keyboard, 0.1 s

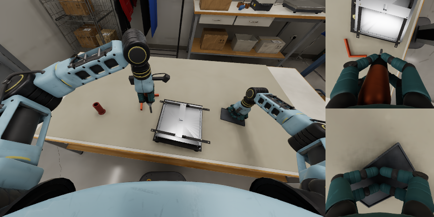R 479 633 376, 0 100 0, 53 0 -85, 1, tips 19 -9 108, 19 8 107, -19 7 107, -19 -7 107. L -63 363 307, 3 100 7, 0 7 -100, 4, tips 21 10 128, 19 -10 129, -19 -2 129, -19 8 130. Base. Head 0 55. Camera 629, 0 82 57, 100 0 0

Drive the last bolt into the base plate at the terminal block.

R> r1 z17 L> x3
